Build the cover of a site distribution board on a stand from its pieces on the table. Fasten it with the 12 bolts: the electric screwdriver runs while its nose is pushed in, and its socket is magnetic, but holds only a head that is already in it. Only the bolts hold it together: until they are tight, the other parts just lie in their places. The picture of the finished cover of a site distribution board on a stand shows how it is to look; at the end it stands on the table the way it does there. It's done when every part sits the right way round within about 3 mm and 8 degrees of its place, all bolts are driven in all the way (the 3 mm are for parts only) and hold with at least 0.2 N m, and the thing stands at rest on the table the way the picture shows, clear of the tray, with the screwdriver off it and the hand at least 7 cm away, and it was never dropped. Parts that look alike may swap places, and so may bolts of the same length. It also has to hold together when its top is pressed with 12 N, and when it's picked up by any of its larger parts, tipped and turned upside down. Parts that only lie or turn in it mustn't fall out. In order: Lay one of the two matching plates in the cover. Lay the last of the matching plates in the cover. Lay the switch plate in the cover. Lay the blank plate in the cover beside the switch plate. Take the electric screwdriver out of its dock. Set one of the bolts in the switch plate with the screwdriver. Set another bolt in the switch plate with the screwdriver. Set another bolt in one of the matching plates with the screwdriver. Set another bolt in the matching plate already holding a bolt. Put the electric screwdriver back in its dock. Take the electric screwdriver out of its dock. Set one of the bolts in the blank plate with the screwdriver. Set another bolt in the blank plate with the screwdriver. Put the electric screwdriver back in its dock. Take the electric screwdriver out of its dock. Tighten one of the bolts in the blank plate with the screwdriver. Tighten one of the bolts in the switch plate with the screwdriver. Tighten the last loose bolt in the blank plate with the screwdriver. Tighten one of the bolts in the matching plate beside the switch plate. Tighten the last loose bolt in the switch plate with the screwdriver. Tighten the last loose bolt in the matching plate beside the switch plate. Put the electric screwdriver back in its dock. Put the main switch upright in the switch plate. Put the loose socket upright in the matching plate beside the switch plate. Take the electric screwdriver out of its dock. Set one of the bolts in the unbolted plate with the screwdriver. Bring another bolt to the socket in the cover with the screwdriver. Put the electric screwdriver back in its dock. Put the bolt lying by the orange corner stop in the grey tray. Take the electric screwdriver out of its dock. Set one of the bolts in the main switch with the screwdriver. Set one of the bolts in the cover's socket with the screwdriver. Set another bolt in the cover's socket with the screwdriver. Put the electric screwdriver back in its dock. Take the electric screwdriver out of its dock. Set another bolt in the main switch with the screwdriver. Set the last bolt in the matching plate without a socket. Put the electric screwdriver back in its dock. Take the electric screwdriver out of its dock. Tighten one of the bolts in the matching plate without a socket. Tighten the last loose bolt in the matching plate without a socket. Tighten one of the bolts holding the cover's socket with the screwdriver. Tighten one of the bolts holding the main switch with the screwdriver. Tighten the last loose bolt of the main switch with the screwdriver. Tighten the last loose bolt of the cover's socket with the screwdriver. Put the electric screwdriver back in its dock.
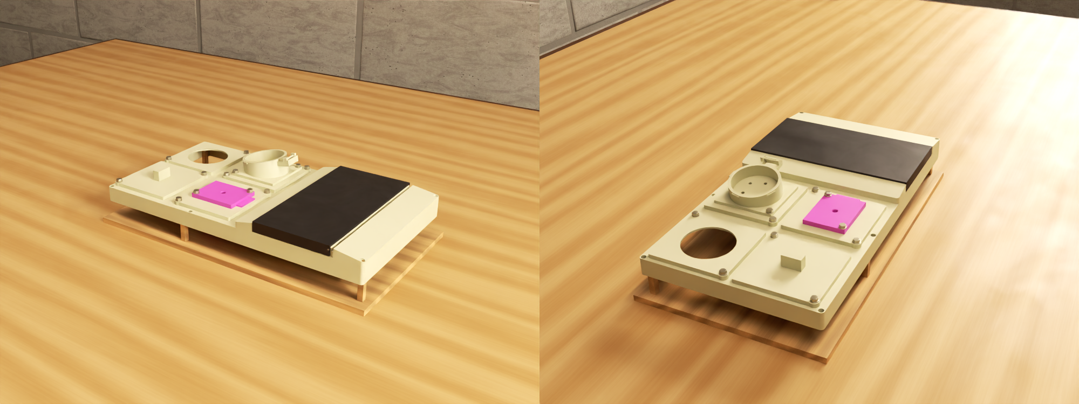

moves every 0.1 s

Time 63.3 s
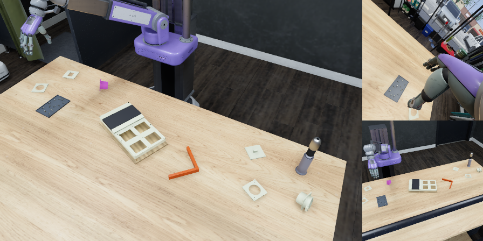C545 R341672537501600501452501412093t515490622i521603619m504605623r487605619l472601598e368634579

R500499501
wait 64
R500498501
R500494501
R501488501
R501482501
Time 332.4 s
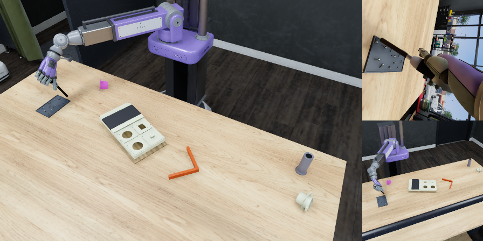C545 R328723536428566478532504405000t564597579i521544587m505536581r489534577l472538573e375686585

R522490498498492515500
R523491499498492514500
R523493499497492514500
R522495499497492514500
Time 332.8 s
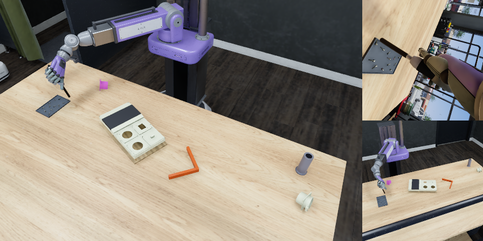C545 R337718534418547467541508409000t564596579i521544587m505536581r489534577l472538573e386689588

R521496500498493514500
R518496500499494511500
R514498500499495508500
R508499500499497504500
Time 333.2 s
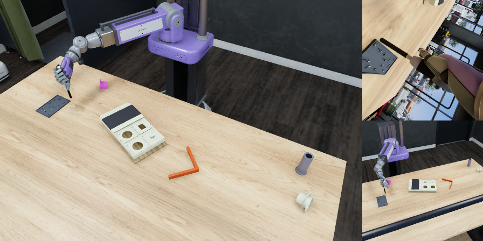C545 R344717534415532459547514413000t564596579i521544587m505536581r489534577l472538573e394693591

hold
R501499501500499500500
R500499501
hold
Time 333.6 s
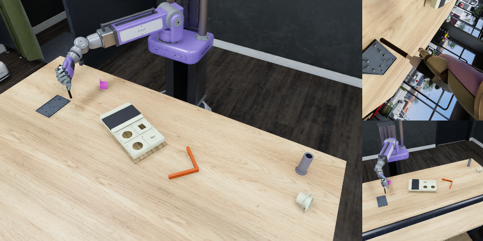C545 R345717534415530457548514414000t564596579i521544587m505536581r489534577l472538573e395693592

hold
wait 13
R499499500
R496500500
R493502500
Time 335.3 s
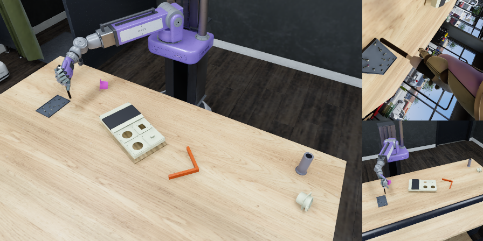C545 R344717533415530457549514414000t564596579i521544587m505536581r489534577l472538573e394693592

R490504501
R489503501
R491502500
R495502500
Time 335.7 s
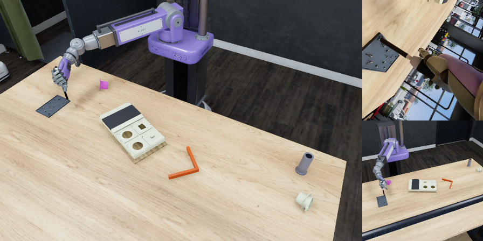C545 R339719533415530457549514414000t564596579i521544587m505536581r489534577l472538573e390695591

R499502501
R500501502
hold
R500500501
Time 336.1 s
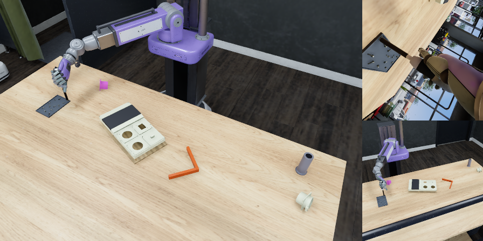C545 R339720534415530457549514414000t564596579i521544587m505536581r489534577l472538573e389696591

hold
R501500500
hold
hold
R500499501
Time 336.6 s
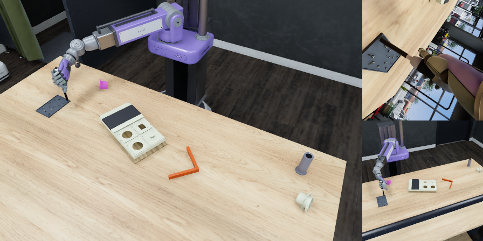C545 R339720533415530457549514414000t564596579i521544587m505536581r489534577l472538573e389696591

hold
hold
R500499502
hold
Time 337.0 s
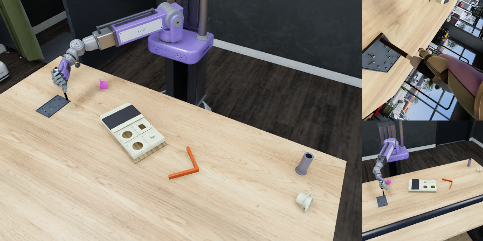C545 R339720534415530457549514414000t564596579i521544587m505536581r489534577l472538573e389696591

R502499502
R503498501
hold
R501497501
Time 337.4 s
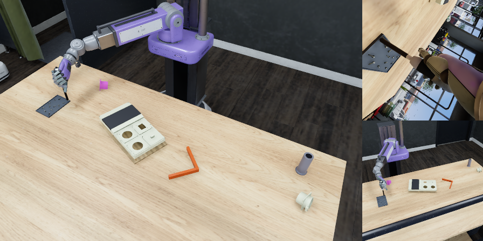C545 R340720534415530457548514414000t564596579i521544587m505536581r489534577l472538573e390696592

R501497501
R501496501
R501495500
R500495500501500499500
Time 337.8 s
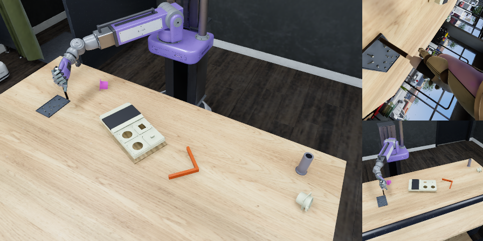C545 R340719534415530457548514414000t564596579i521544587m505536581r489534577l472538573e390695592

R497497500501501497500
R493499501501503495500
R488500501502505491500
R484501500503506487500
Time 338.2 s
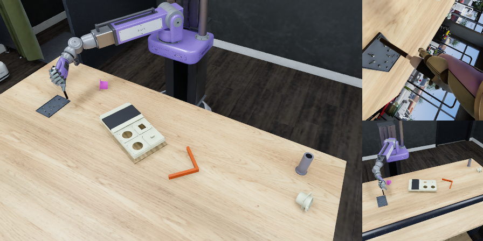C545 R337719534416537461546512412000t564596579i521544587m505536581r489534577l472538573e387693590

R482503500503506486500
R482505501503507485500
R482506501503507485500
R483507502503507485500
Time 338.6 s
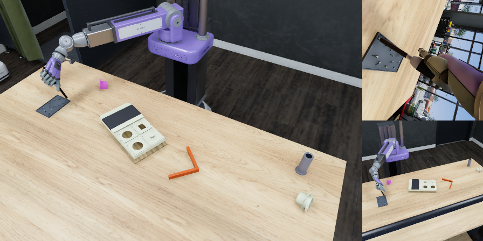C545 R329722534423556471539507408000t564596579i521544587m505536581r489534577l472538573e377689586

R483509503503507485500
R484510503503507484500
R484511503503507484500
R484511504503507485500
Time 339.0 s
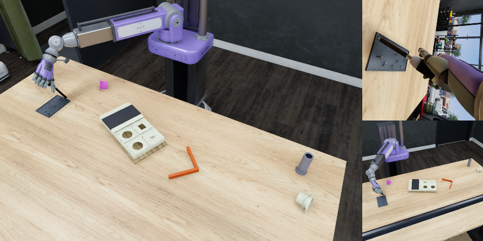C545 R322728536435574481531503405000t564596579i521544587m505536581r489534577l472538573e366688583

R486512505503507485500
R487513505503507485500
R488514505503507485500
R489515506503506485500
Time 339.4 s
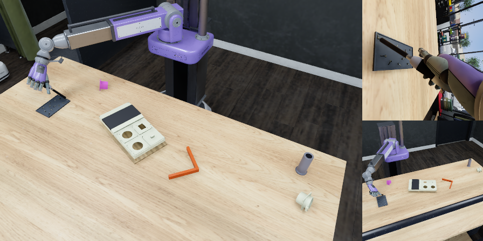C545 R317735538451587491521502402000t564596579i521544587m505536581r489534577l472538573e355689581

R490516507503507485500
R490516507503507485500
R492516506503506485500
R493515506502506487500
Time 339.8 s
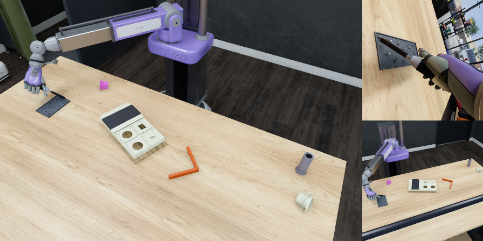C545 R313743541471596499512502401000t564596579i521544587m505536581r489534577l472538573e344692580

R496512505502505490500
R498507503501503494500
R500502502
R500499501500500499500
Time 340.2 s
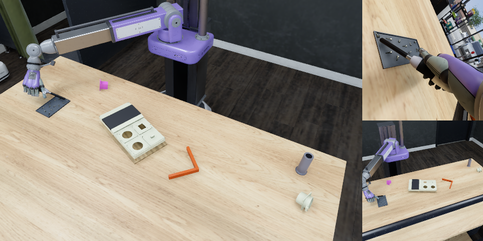C545 R312747542481598501508503400000t564596579i521544587m505536581r489534577l472538573e339695580

hold
hold
hold
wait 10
R502499501
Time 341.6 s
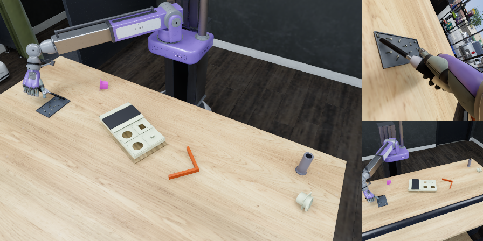C545 R312747542481598502508503400000t564596579i521544587m505536581r489534577l472538573e339695580

R502500501
R503501501
R504501501
R504500500
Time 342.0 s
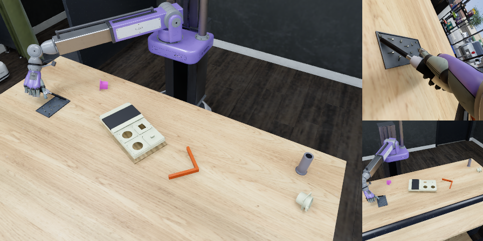C545 R313748542481598501508503400000t564597579i521544587m505536581r489534577l472538573e339696580

R503498500
R503498500
R504499501500501500500
R503502506500504499500
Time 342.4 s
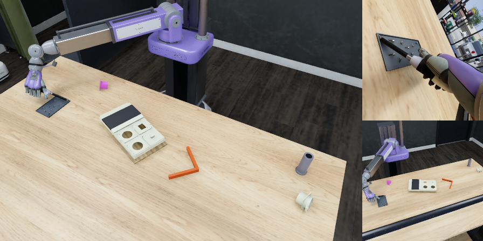C545 R314749542482598502506503400000t564597579i521544587m505536581r489534577l472538573e341696580

R502505510499507497500
R502508512499508495500
R504510511499508494500
R504510509499507494500i500498496
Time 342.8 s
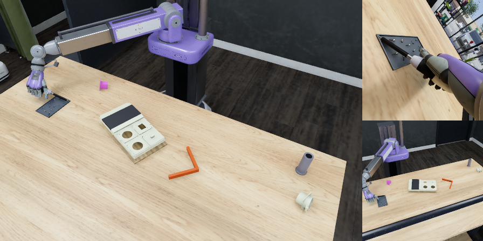C545 R315752547491600502493501400000t563598578i521544587m505536581r489534577l472538573e341699584

R505510507499505494500m500499495
R504507503499502496500
R503505501500500498500
R503503500500499499500
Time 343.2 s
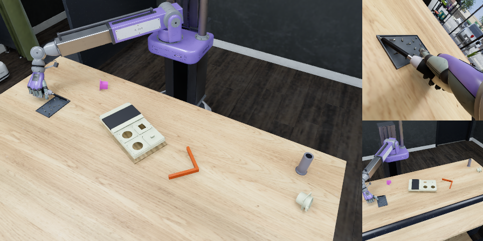C545 R316755548499600501489500401000t563597578i521544586m505535581r489534577l472538573e339703586

R503503499500499500500i500498496
R503503499500499500500
R503502499500499500500
Rm500499495
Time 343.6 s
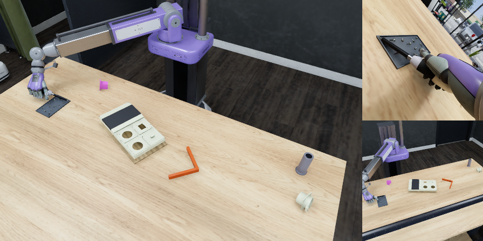C545 R316756548503600500490500401000t563597578i521544586m505535581r489534577l472538573e337704586

hold
R503499500501499503500
hold
hold
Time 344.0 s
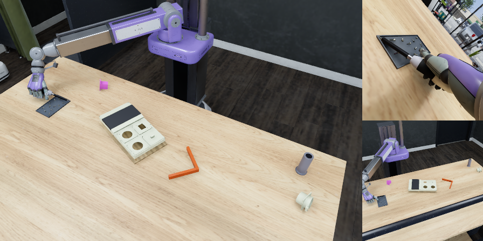C545 R316756548502600500490500401000t563598578i521544586m505535581r489534577l472538573e338704586

hold
hold
R502496499500499503500
R500492499501499504500
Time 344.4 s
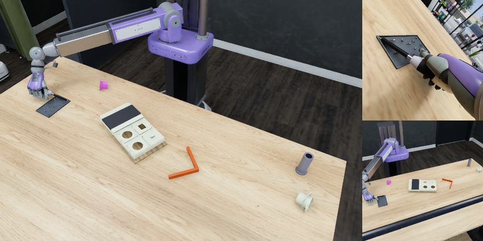C545 R316756548501600500490500401000t563597578i521544587m505535581r489534577l472538573e338703586

R499490499501499505500
R499488499501499506500i500498495
R498488499501499506500
R496488497501498506500
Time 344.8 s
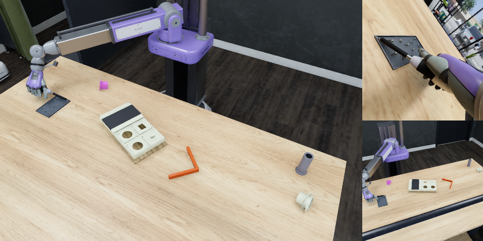C545 R314752547494600502491501400000t564596579i521543586m505535581r489534577l472538573e340700585

R494484495502496507500
R494478495502494509500
R495478496502495509500
R497483498501497507500
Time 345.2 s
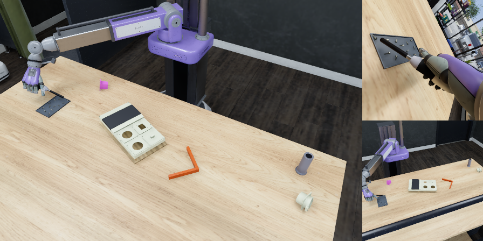C545 R311744545482598504498503400000t564596579i521543586m505535581r489534577l472538573e340693582

R499490499500498504500
hold
R501497500500500500500
R501498501
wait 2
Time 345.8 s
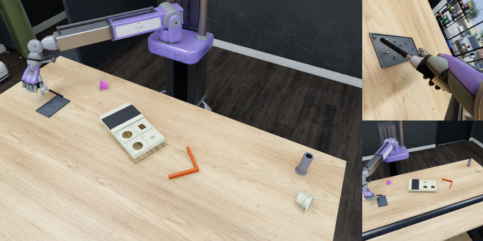C545 R311743545479598503499503400000t564596579i521543586m505535581r489534577l472538573e341692582

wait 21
R501499500500499500500
R501501499500498499500
R502504497500497499500
R502507495500495499500
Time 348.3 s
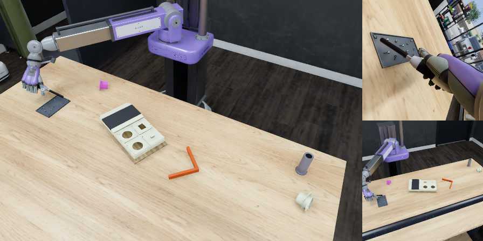C545 R311744544480598503501503400000t564596579i521543586m505535581r489534577l472538573e340693582

R502507494500494499500
R502504495500496499500
R502501497500498499500
hold
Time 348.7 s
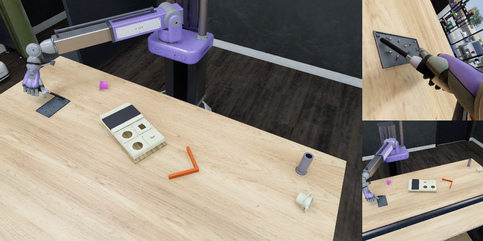C545 R312747542481598502508504400000t564596579i521543586m505535581r489534577l472538573e339695580

hold
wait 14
R501499501
R502500501
R504501501
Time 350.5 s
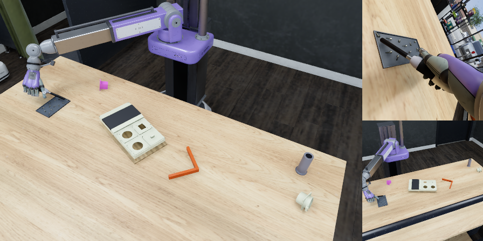C545 R312748542481598502508503400000t564596579i521543586m505535581r489534577l472538573e339695580

R504501501
R504500501
R504499500
R504498500
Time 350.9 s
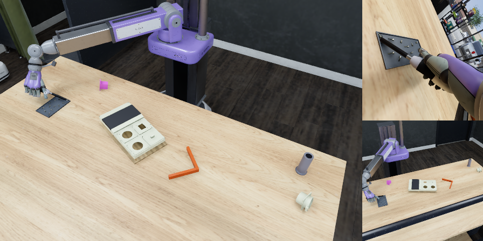C545 R313748542481598502508503400000t564596579i521543586m505535581r489534577l472538573e340696580

R503499500
R502501503500501499500
R502504507499505497500
R503507510499508495500
